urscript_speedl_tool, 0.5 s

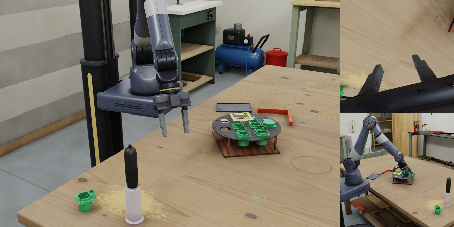R 5 544 1195, 12 93 -35, 95 0 33, 62. Base. Camera 652, -1 38 93, 100 2 0

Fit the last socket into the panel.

speedl(in_tool([-0.094, -0.201, 0.042, -0.07, -0.05, -0.10]), a=5)
rq_move(110)
set_base([0.000, 0.000, 0.000])
